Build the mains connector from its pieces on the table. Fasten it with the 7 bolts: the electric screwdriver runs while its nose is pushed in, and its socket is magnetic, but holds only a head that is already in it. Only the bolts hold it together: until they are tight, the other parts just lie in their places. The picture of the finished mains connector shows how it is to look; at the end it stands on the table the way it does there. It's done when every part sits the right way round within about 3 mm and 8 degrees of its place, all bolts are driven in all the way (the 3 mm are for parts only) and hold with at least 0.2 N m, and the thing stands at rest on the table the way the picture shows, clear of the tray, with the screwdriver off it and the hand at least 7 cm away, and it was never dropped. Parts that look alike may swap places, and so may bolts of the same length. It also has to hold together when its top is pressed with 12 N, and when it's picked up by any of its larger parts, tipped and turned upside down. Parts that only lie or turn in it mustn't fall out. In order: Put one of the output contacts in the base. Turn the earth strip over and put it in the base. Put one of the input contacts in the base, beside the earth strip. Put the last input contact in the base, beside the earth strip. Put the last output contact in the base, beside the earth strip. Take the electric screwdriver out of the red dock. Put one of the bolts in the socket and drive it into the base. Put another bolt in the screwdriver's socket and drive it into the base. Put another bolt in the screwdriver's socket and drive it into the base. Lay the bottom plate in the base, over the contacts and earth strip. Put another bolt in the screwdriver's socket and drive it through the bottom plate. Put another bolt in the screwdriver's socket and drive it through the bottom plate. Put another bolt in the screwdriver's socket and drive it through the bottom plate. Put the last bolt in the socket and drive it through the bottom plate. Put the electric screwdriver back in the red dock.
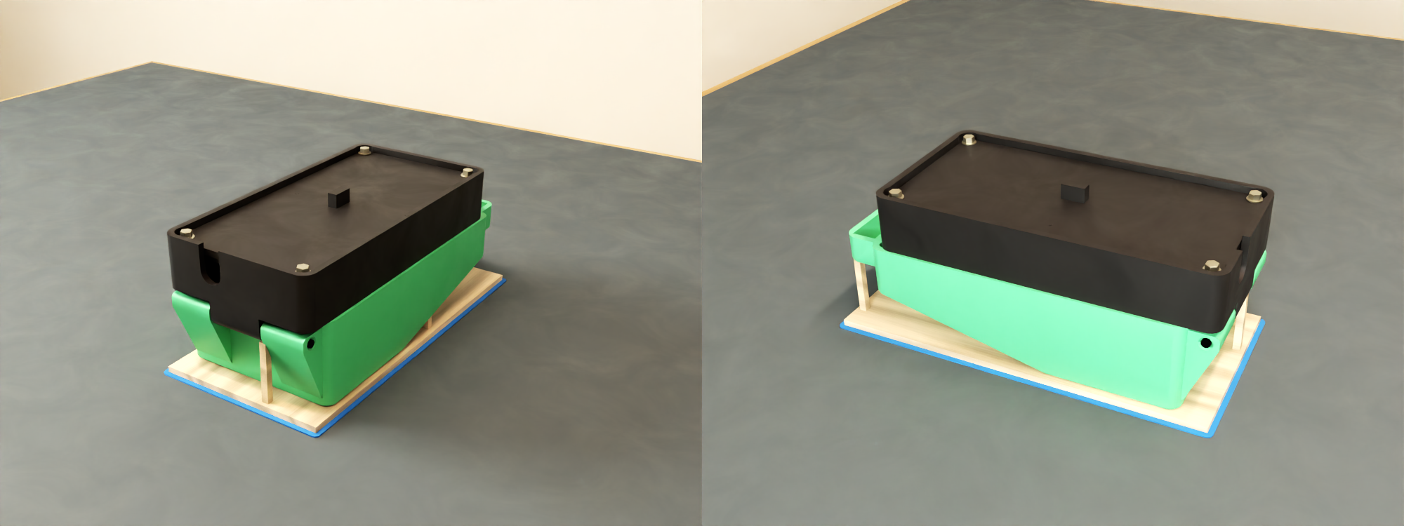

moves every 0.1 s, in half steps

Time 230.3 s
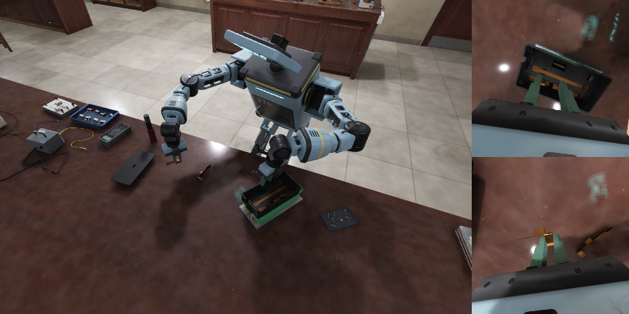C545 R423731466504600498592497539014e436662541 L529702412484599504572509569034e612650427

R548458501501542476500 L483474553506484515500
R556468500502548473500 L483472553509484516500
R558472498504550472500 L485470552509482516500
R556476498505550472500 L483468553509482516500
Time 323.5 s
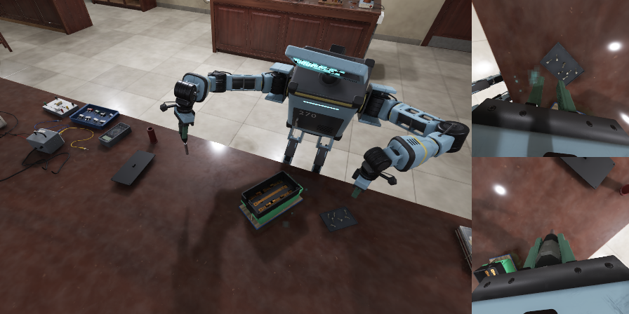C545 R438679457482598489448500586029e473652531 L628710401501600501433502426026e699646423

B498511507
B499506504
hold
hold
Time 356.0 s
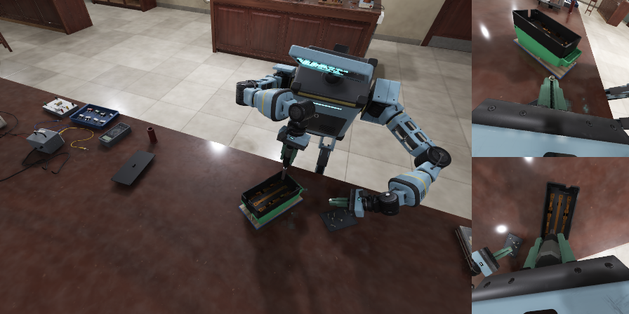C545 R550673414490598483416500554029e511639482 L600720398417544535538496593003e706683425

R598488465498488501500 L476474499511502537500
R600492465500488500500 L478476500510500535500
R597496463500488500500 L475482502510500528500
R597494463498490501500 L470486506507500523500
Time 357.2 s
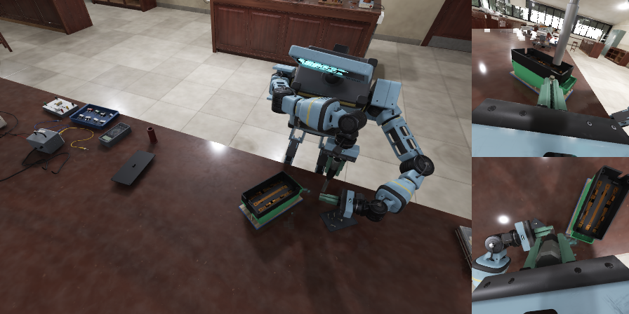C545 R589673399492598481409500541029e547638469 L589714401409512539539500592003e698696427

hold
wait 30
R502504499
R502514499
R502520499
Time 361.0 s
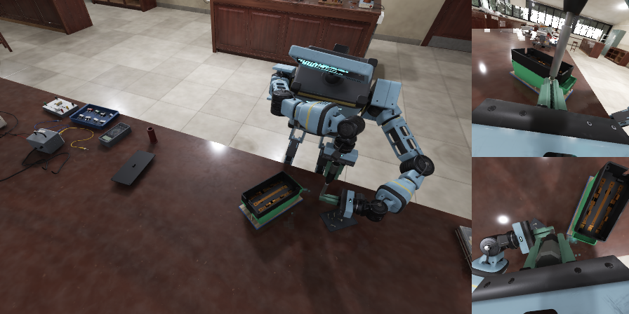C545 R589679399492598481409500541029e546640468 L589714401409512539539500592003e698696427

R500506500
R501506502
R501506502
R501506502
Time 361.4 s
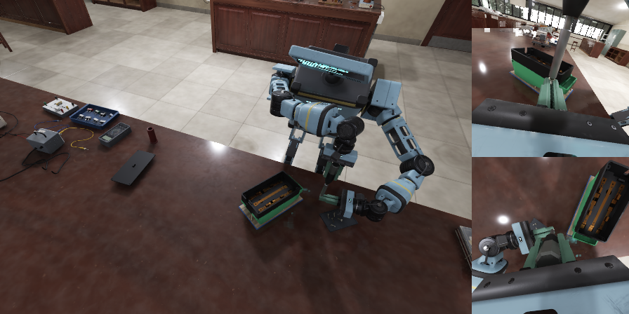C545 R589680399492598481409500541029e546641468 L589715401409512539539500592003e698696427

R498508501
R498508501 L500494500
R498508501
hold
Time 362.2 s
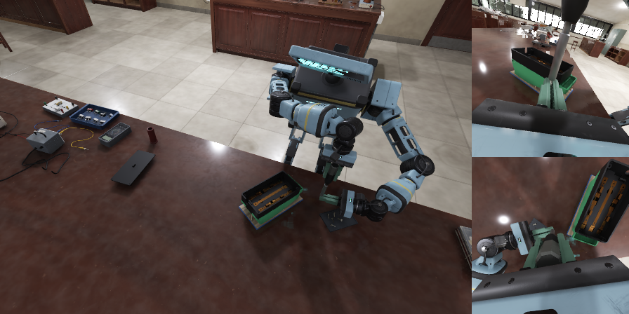C545 R589681399492598481409501541029e545642468 L589715401409512539539500592003e698696427

hold
hold
hold
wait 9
R500500500
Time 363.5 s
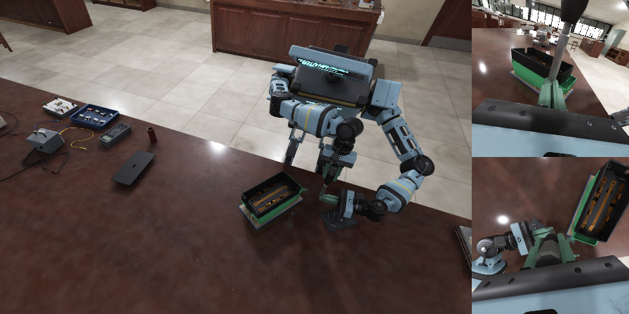C545 R589681399492598481409500541029e545642468 L589715401409512539539500592002e698696427

R500498500 L500498500501500502514
R503496501
R503496501
hold
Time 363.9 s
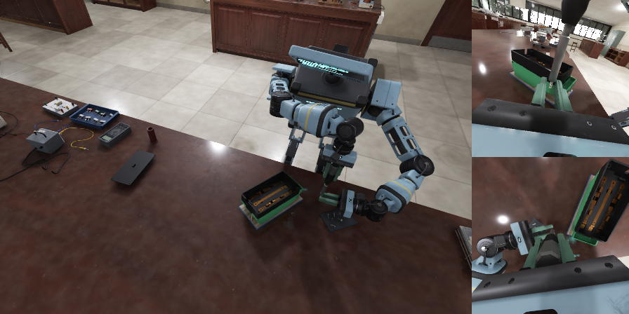C545 R589681399492598481409500541029e545641468 L589714401409511539539500592016e698696427

hold
R500496500
hold
hold
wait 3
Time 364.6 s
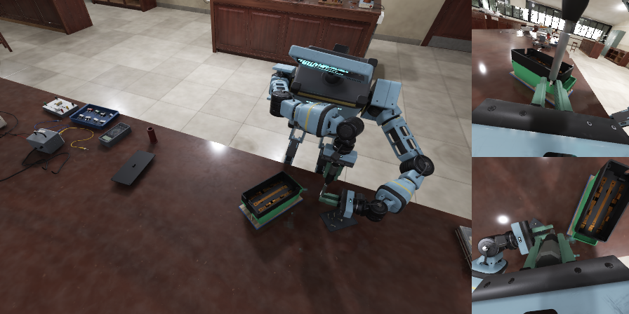C545 R589680399492598481409500541029e545641468 L589714401409511539539500592016e698696427

hold
hold
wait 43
L502500499
R500494500 L507500497
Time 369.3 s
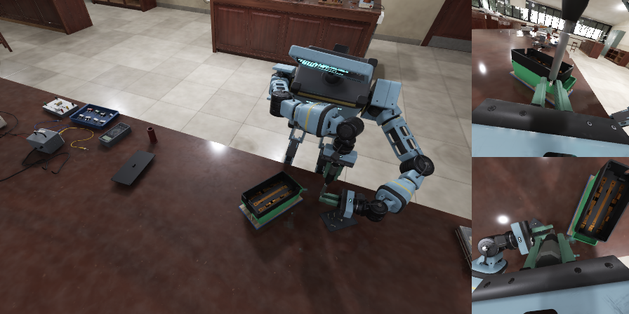C545 R589680399492598481409500541029e545641468 L589714401409511539539500592016e698696427

R500486500 L518498492499500498493
R500476500 L534496488
R492472501 L546498485494502496500
R471474499 L548506486482502488500
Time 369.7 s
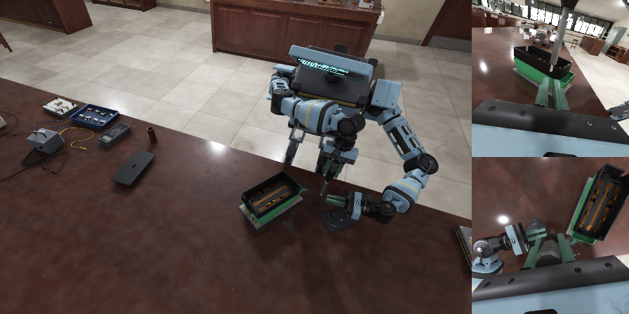C545 R588676399492598481409500541029e546639468 L597714398409515539540502592009e702694428

R445484493 L544512492470506480500e533460497
R420498490500502500500 L539520501458510472500
R402506489 L536526504452512468500
R393508488500502500500 L535528507450516464500
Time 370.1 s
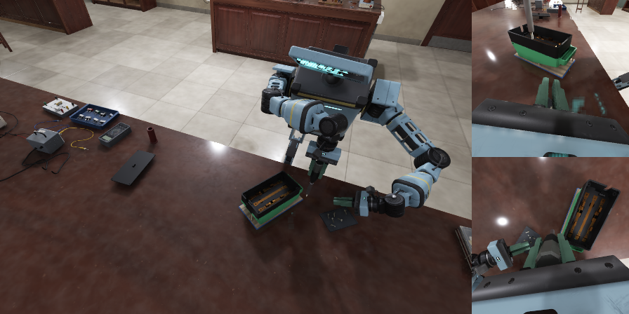C545 R569676397492598481409500542029e536639470 L606719398418546535549522584009e709685427

R393510488 L535530507452518464500
R400510488500502500500 L536526504455520465500
R404510488 L536526504459522465500
R404510488500502500500 L536524504461524464500e497462493
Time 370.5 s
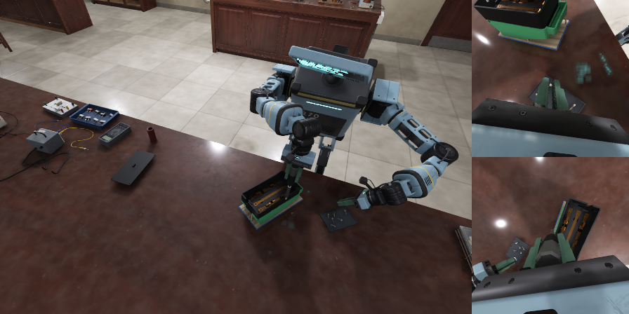C545 R548678394492598481410501543029e524642474 L614725399439575526568532566009e711677426

R400510488 L536524504462528462500
R402510489500502500500 L538524503464530461500
R414518493 L538526503465532458500
R438522496499502503500 L538522503467534457500
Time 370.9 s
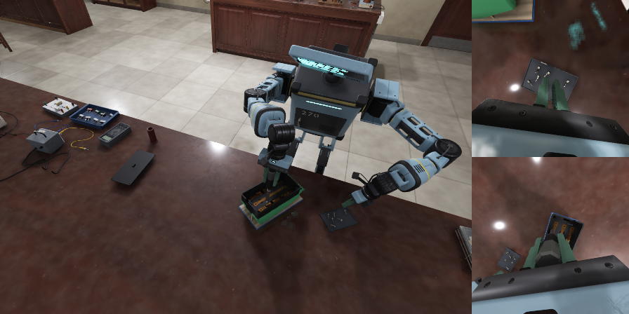C545 R528682392492598481410501544029e518644476 L622730399470594513589523539009e709671424

R462532497 L538522503471534458500
R486540497 L536522502477530460500
R499538498 L527524502484524468500e472488486
R502528499 L515532500491516478500
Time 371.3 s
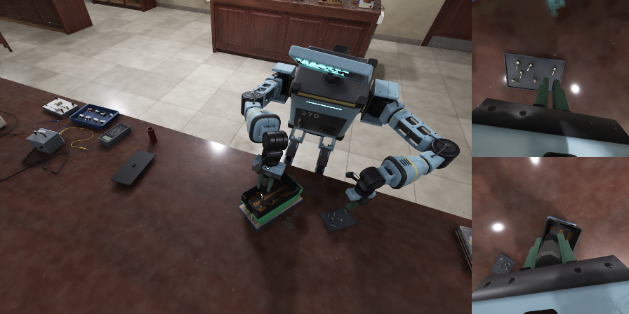C545 R525690392491598481410500544029e515648477 L629736400497600501598503517009e703668421

R502516499 L509534501495508489500
R502504499499500498500 L503528501
L501520502
L500510500500500500500
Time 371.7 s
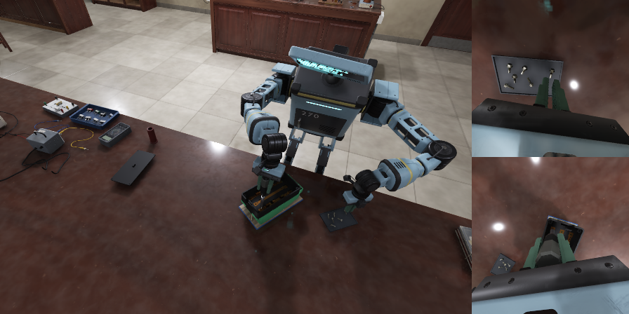C545 R525692392491598481410501544029e514650477 L629741400500600500599500515009e701670421

hold
hold
hold
hold
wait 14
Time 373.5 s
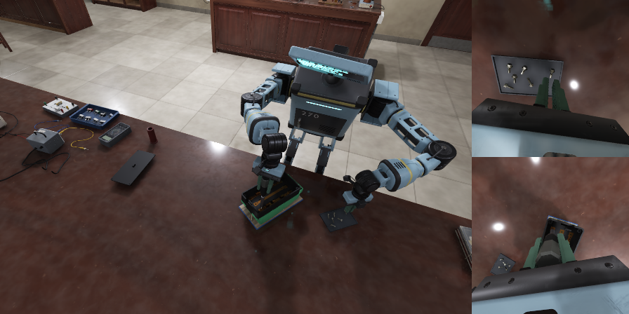C545 R525692392491598481410501544029e514650477 L629741400500600500599500515009e701670421

hold
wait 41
R500500500
R498504501
R498508501
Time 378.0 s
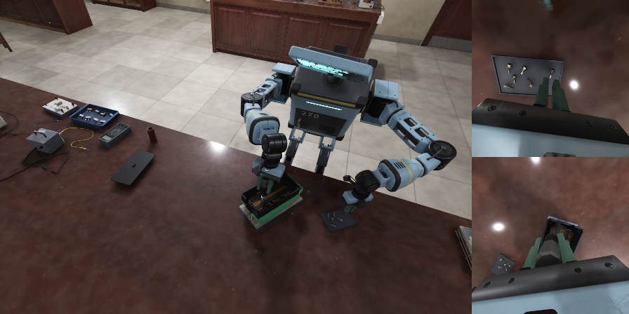C545 R525692392491598481410501544029e514650477 L629741400500600500599500515009e701670421

R498510501
R500510500
R500508500
R500506500
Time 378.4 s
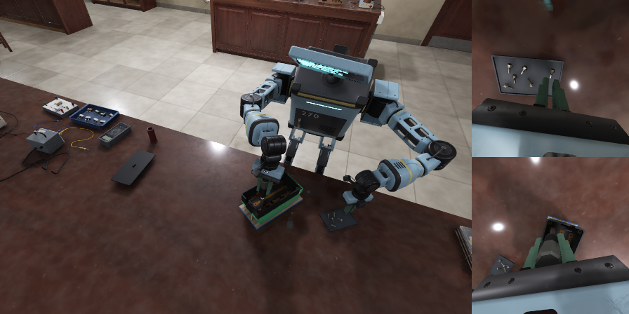C545 R524694392491598481410501544029e514651477 L629741400500600500599500515009e701670421

R500504500
R500504500
hold
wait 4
R501504497
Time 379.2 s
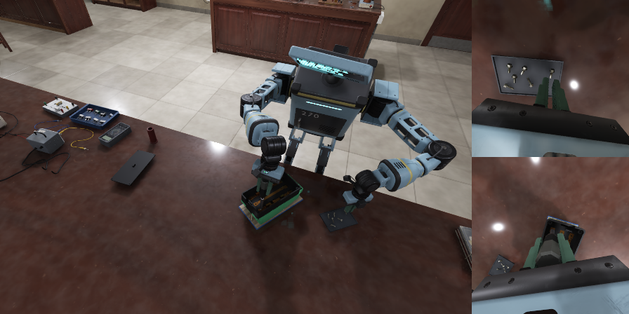C545 R524695392491598481410501544029e514652477 L629741400500600500599500515009e701670421

hold
R501502497
hold
R502504499
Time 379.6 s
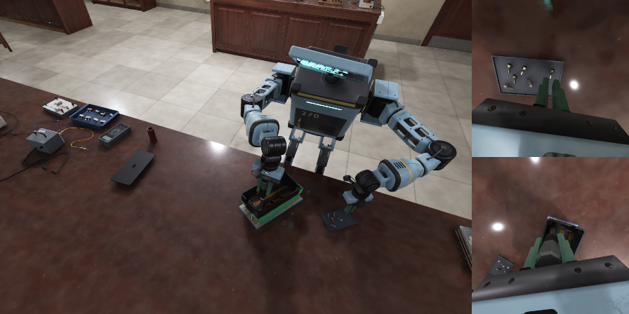C545 R524695392491598482410500544029e514652477 L629741400500600500599500515009e701670421

R503504501
R501502502
R498502501
R497502499
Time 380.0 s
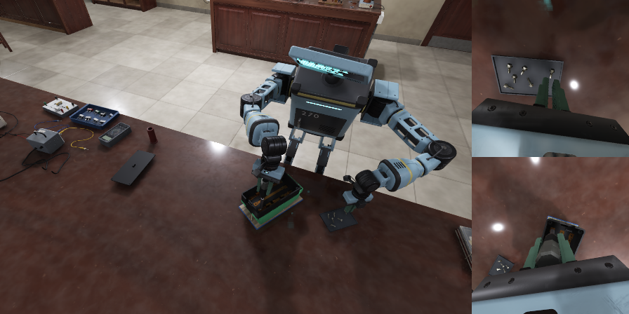C545 R524695392491598481410500544029e514652477 L629741400500600500599500515009e701670421

R497504497
R498504496
R500502496
R503502497
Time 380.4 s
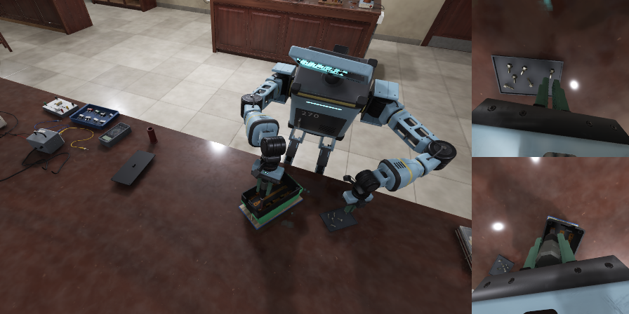C545 R524695391492598482410501544029e515652476 L629741400500600500599500515009e701670421

R504502500
R503502503
R501502502
R498502501
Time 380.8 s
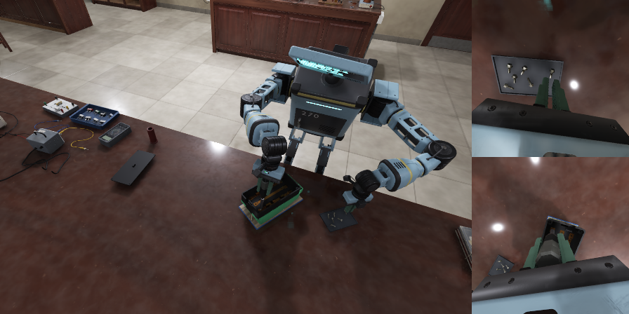C545 R525695392491598481410500544029e514652477 L629741400500600500599500515009e701670421

R499502498
R499502498
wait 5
R502502499
hold
R500500500
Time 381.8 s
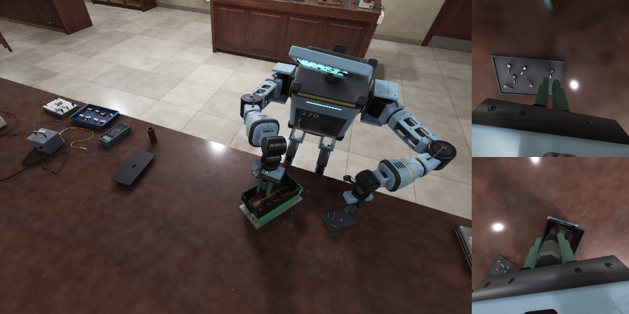C545 R525695392491598481410500544029e514652477 L629741400500600500599500515009e701670421

hold
R497500499
hold
R499500498
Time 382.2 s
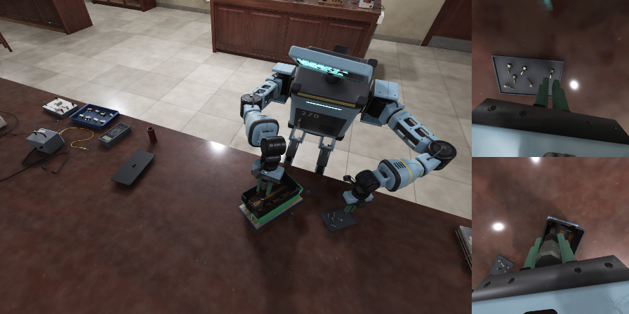C545 R524695392492598481410501544029e514652477 L629741400500600500599500515009e701670421

R500500496
hold
R504500498 L500500500
hold
